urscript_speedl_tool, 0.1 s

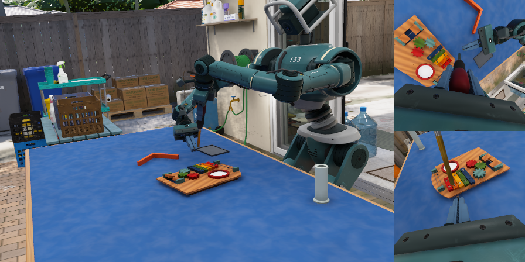R -46 450 1583, 26 57 -78, -95 0 -32, 2. L -4 287 1476, -13 90 41, 31 -36 88, 34. Base. Camera 520, -2 23 97, 100 7 0

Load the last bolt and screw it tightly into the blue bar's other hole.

speedl(in_tool([0.005, 0.002, 0.009, 0.00, 0.00, 0.00]), a=5) # right
rq_move(255) # right
speedl(in_tool([0.002, 0.004, 0.017, 0.00, 0.00, 0.00]), a=5) # left
rq_move(254) # left
set_base([0.000, 0.000, 0.00])
